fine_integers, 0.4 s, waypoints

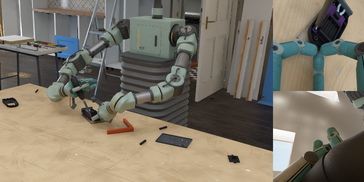R 550 -36 208, -13 92 36, -97 -19 16, 28, tips 0 25 136, 16 16 157, -15 8 156. L 521 -7 38, -26 -79 -56, -45 -41 79, 7, tips 0 12 133, 10 -6 132, -10 -6 133. Base. Camera 1780 1125 689, -78 -56 -29, -59 81 3
54995,-3634,20828,-9519,9854,16188,2763,0,2535,13627,1629,1554,15662,-1550,830,15591,52068,-662,3811,20581,-6632,-33,732,0,1194,13266,978,-558,13242,-1022,-584,13279,0,0,0

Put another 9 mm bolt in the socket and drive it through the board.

54994,-3635,20888,-9565,9896,16161,2823,400,3457,12810,1158,798,15505,-1951,533,15400,52059,-663,3818,20584,-6635,-32,756,0,1162,13261,1000,-561,13250,-1007,-579,13292,-2,12,2
